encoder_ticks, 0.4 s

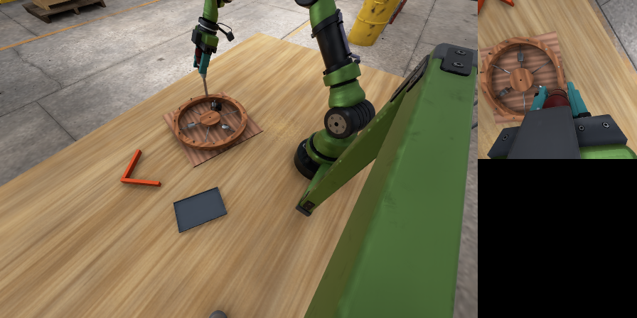R joints 23 42 26 67 -16 78 -99, 554 5 172, 16 38 -91, 94 -35 2, 39. Camera 23 444 534, 34 -44 -83, -79 -61 0
2313,2531,2347,2809,1867,2935,926,39

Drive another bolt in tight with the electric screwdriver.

2273,2524,2333,2761,1854,2970,983,29
